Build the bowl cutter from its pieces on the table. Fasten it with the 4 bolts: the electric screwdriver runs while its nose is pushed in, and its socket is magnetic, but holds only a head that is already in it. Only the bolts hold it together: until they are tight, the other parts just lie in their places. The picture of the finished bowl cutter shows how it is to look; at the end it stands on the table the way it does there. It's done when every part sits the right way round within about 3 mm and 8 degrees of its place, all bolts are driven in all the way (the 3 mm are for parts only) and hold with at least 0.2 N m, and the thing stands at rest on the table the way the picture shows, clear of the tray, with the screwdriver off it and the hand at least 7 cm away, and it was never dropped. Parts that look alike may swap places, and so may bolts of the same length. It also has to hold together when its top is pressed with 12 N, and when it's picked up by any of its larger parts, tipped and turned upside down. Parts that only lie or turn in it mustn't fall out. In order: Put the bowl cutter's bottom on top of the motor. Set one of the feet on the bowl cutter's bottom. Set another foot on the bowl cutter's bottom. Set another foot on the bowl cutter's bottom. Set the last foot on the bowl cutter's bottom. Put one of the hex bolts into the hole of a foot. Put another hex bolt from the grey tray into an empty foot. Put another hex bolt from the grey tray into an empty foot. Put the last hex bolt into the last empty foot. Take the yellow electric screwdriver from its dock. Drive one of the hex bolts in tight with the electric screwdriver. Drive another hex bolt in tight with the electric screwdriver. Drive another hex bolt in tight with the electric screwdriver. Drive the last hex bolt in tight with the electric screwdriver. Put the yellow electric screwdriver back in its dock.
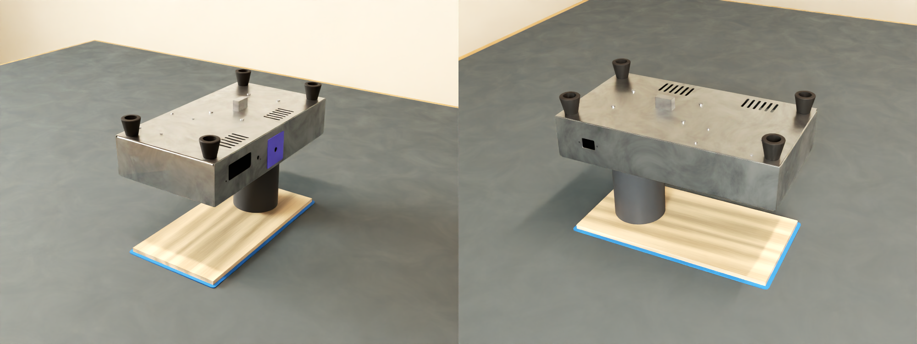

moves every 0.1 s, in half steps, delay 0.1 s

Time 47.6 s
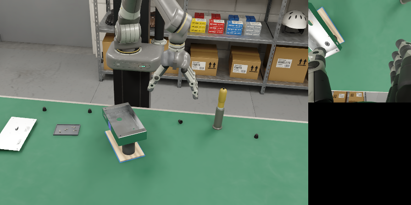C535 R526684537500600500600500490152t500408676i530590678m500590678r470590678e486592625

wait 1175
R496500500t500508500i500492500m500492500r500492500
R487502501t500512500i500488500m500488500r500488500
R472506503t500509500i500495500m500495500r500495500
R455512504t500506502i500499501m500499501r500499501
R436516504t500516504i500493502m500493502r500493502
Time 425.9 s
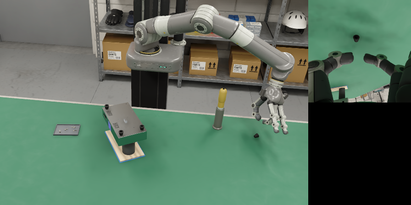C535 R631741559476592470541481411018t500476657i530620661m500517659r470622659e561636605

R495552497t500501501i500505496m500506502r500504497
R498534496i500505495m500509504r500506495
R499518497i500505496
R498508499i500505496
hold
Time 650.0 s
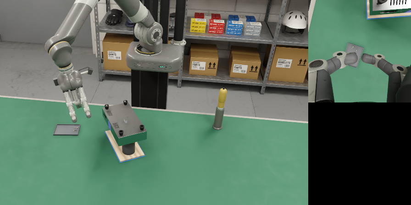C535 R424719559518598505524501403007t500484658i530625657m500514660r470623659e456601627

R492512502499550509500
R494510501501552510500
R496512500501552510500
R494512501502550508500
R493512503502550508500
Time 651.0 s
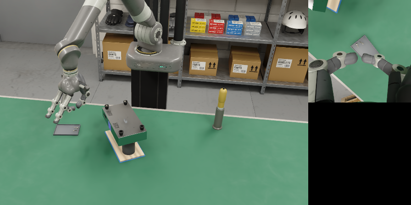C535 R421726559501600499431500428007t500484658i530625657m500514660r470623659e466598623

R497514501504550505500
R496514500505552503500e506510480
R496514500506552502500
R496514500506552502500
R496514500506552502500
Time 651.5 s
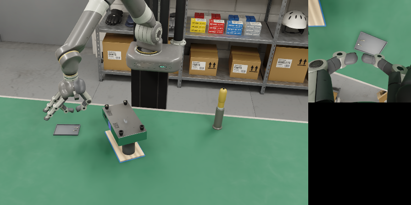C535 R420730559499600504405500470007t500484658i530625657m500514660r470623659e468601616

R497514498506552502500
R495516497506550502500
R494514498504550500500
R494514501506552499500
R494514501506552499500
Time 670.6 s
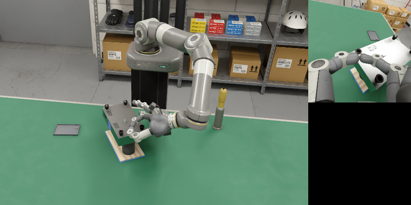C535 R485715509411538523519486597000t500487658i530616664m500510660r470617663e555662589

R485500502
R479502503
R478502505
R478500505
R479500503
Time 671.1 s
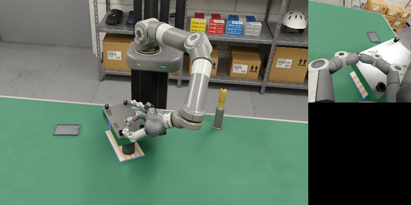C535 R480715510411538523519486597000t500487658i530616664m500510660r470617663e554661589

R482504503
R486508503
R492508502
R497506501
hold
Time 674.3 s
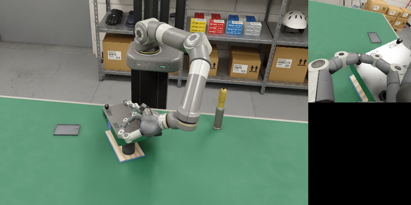C535 R476717511411538523519486597000t500487658i530616664m500510660r470617663e554661589

hold
hold
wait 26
R500500500502500497500
R499502502502500494500
R496504502501502491500
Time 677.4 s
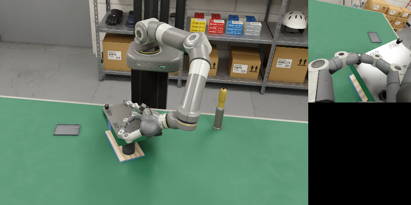C535 R476717511411540523519485597000t500487658i530616664m500510660r470617663e554661589

R496506502503502488500
R497506501504502486500
R499504502506500487500
R499504502504500490500
hold
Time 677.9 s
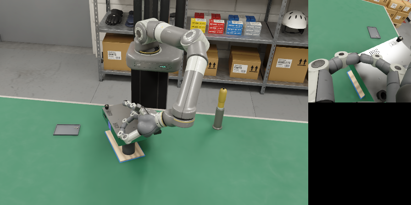C535 R476719511416548526518479596000t500487658i530616664m500510660r470617663e550657588

R500502500499502497500
hold
hold
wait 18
Rr500502499
Rr500501499
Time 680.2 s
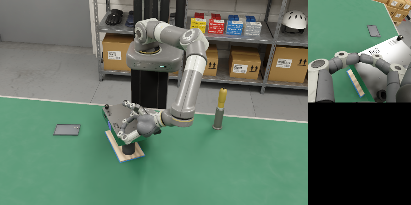C535 R476719511417550527518479596000t500487658i530616664m500510660r470617663e549656587

Rt500499500m500501500r500499500
R499498502t500498500m500502500r500500501
R499496502t500499500m500501500
R500494500t500495500i500503498m500505500r500503498
Rt500496500i500506496m500505500r500505496
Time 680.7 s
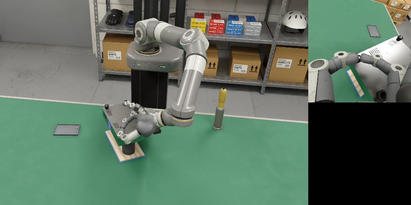C535 R476719511417550527518479596002t500486658i530616664m500511660r470617663e550656587

Ri500507495r500505496
R500498500i500505496r500504496
Ri500503497r500503497
hold
hold
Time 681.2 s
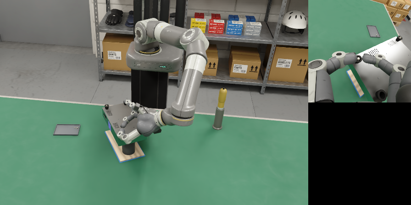C535 R476718511417550527518479596010t500482657i530623658m500516660r470623658e550655587

Ri500504497r500501499
hold
Ri500503497
hold
hold
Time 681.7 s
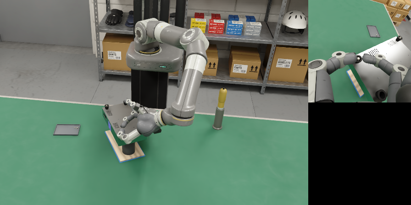C535 R476718511417550527518479596011t500482657i530625657m500516660r470624657e550655587

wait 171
R496494502t500502500i500498502m500497499r500499502
R494486506t500504498i500493506m500494497r500495504
R481482519t500506497i500493506m500490495r500493506
R465482532498500499500t500500501i500502498m500501501r500501499
R459484535487500487500e499426528
R461488535472502473500r500505496e494404539
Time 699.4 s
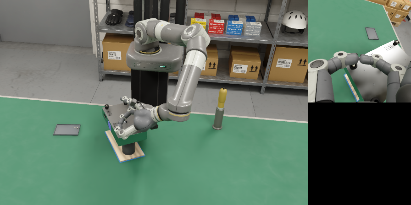C535 R471715515417550526518479596000t500486656i530620661m500509657r470620661e551650590

R464490534468502465500i500502498e497408546
R468492532470498462500t500499500e493414548
R466494531481486459500e480412547
R464494531491472459500e459408543
R464494531499462461500
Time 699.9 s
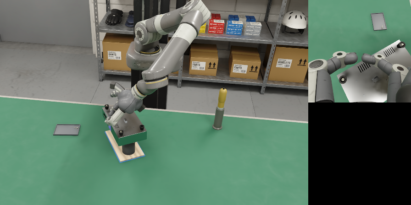C535 R462713524438578508511498599008t500483658i530624657m500514660r470625657e548626601

R464496531501458465500
R465498530503456469500
R465498530505456473500
R466496531506454475500
R466496531508452477500
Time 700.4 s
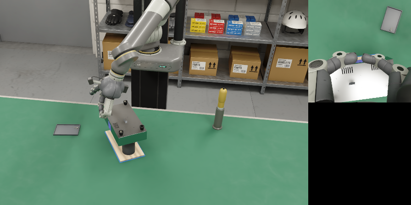C535 R453713532466593491471498596008t500483658i530625657m500514660r470625657e524602612

R465498530510452480500
R467500526511450483500
R467500526510448485500
R466500528510450488500
R466504528511450490500
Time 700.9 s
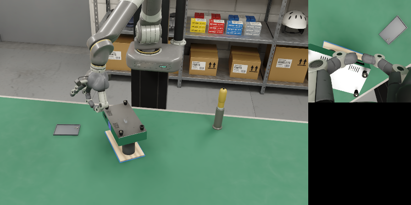C535 R445713541487599489430499571008t500483658i530625657m500514660r470625657e502594618

R468508527510448492500
R467510526509448494500
R467510526508448495500
R470514526507446497500
R471514527506446499500
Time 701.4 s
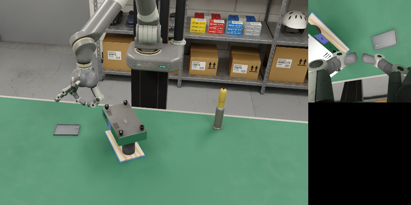C535 R436714549498600495404499529008t500483658i530625657m500514660r470625657e490595617

R472516525504448500500
R473520523504448500500
R474524522504448500500
R475528520502448501500
R478532519500448500500
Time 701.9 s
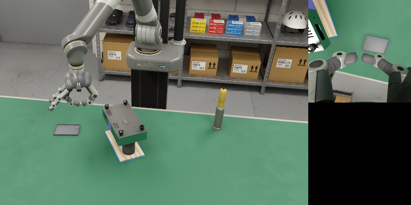C535 R428720557500600499403499478008t500483658i530625657m500514660r470625657e482596617

R481534519502446501500
R484536514502446501500
R489536510500448500500
R489538510500448500500
R489540510500448500500
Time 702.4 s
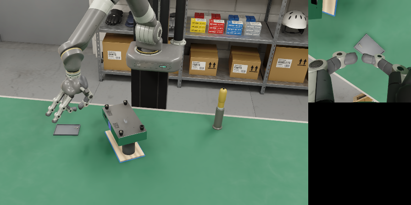C535 R422729561500600500427500432008t500483658i530625657m500514660r470625657e474599616

R490540508499448502500
R492540509499448502500
R492540509500454500500
R492542509500464500500
R493546507498480499500
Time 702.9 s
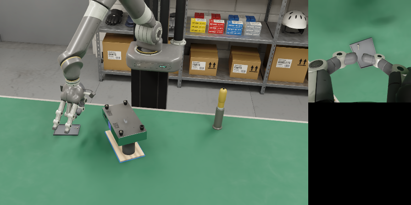C535 R419741564499600500468500405008t500483658i530625657m500514660r470625657e466603615

R494548506
R495538504500500500500
R499522502
R500508500499500502500
hold
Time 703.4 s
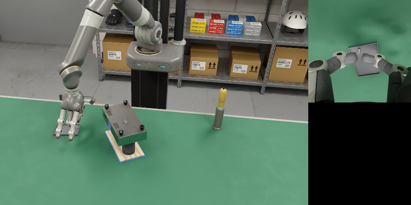C535 R417751565500600500477500403008t500483658i530625657m500514660r470625657e461608611

hold
hold
R500500500
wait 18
R500502500
R500504500
R502508501
R502514501
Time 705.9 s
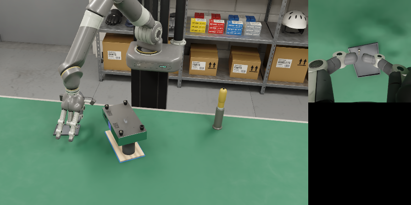C535 R418752565499600500477500403008t500483658i530625657m500514660r470625657e461608611

R502516501
R501516498
R501514498
R500512500
R501510503
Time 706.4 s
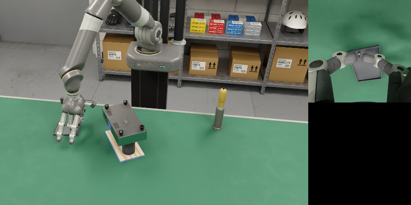C535 R418756565499600500477500403008t500483658i530625657m500514660r470625657e460610609

hold
R500502500
hold
hold
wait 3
R501500498500504500500
